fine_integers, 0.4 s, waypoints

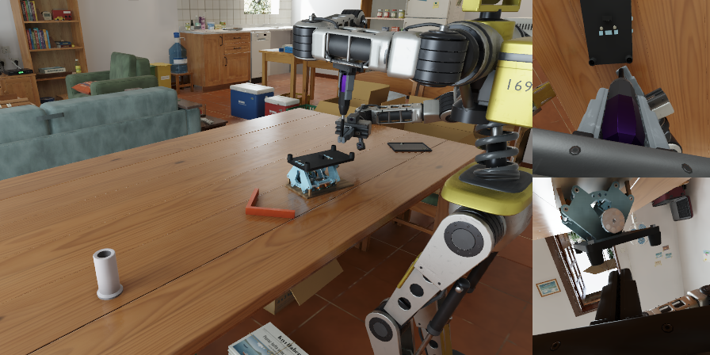R 423 -62 129, -22 96 -14, -97 -22 1, 2. L 421 -52 271, 0 1 -100, 86 -51 0, 32. Base. Camera -271 1029 520, 63 -67 -38, -73 -69 1
42317,-6224,12879,-14865,11927,12959,184,42084,-5246,27142,-27223,-15590,-127,3196,0,0,0

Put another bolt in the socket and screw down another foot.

42232,-6165,12836,-14854,11923,12983,1584,42068,-5260,27164,-27266,-15608,-165,2196,-21,2,-1
